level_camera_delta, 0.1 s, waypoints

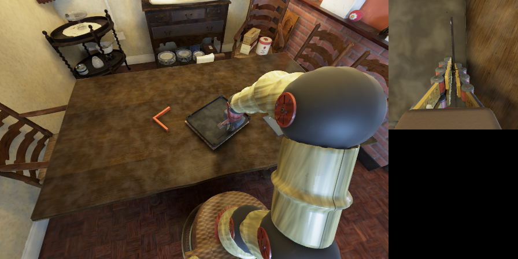R 206 713 511, 11 96 27, 62 14 -77, 6. Base. Camera 1527, 0 82 57, 100 0 0

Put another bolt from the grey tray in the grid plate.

R500500500500500500506 B500500500
